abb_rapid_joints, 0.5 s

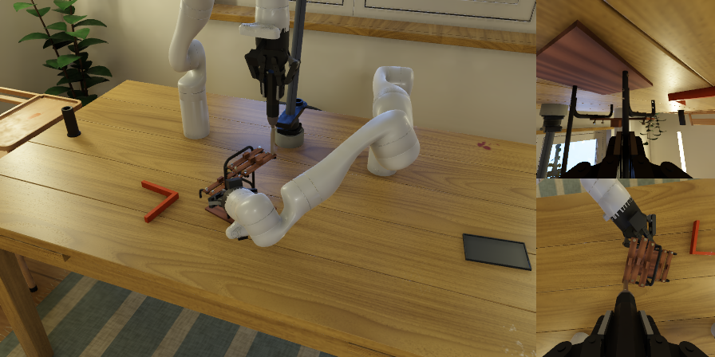R joints 60 29 15 58 -7 93 -53, 380 82 366, 2 0 -100, -10 -99 -1, 30. L joints 171 -84 119 59 4 86 -68, 472 -6 97, -69 -59 -42, 64 -76 1, 6. Camera 1344 449 814, -77 -30 -57, -36 93 -1
T_ROB_R: MoveAbsJ [60.2,29.1,15.2,57.8,-6.9,93.3,-53.1], vmax, fine, tool0;
T_ROB_R: g_MoveTo 30.4;
T_ROB_L: MoveAbsJ [170.9,-84.3,119.2,58.6,3.9,86.2,-68.0], vmax, fine, tool0;
T_ROB_L: g_MoveTo 6.2;

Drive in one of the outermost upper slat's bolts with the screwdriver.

T_ROB_R: MoveAbsJ [60.3,29.2,15.2,59.1,-6.8,92.1,-53.1], vmax, fine, tool0;
T_ROB_R: g_MoveTo 0.0;
T_ROB_L: MoveAbsJ [170.8,-84.8,119.5,59.0,4.3,85.6,-67.6], vmax, fine, tool0;
T_ROB_L: g_MoveTo 0.0;
